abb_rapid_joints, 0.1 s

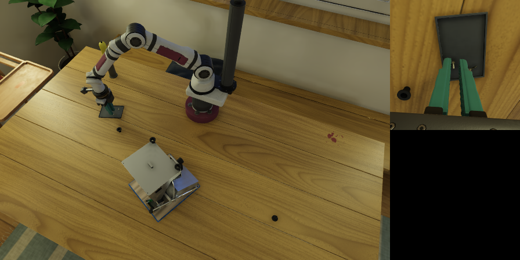R joints 59 49 89 -20 50 -169, 212 -398 34, -8 -2 -100, -98 -19 9, 12. Camera 768 315 1054, -51 -23 -83, -41 91 -1
MoveAbsJ [59.4,48.9,89.3,-20.4,49.9,-168.8], vmax, fine, tool0;
g_MoveTo 11.8;

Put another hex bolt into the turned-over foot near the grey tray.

MoveAbsJ [59.5,49.3,89.2,-20.2,49.5,-169.8], vmax, fine, tool0;
